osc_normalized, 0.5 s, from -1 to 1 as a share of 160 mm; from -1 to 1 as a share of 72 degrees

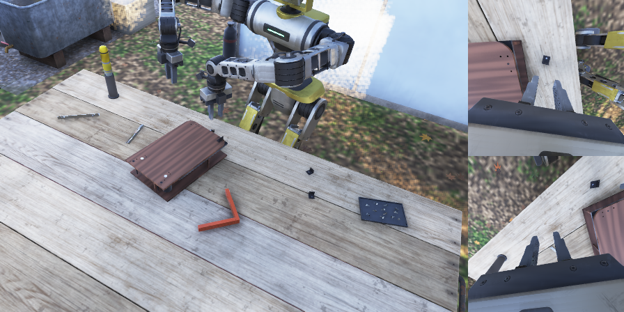R 401 -261 182, 1 0 -100, 18 98 0, 29. L 366 -51 102, 0 0 -100, -97 24 0, 30. Base. Camera 1131 686 921, -55 -45 -70, -68 74 6

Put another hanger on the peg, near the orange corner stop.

[0.000, 0.000, 0.000, 0.000, 0.000, 0.000, 0.47, 0.058, 0.060, -0.181, 0.000, 0.001, -0.009, 0.44, 0.000, 0.000, 0.000]
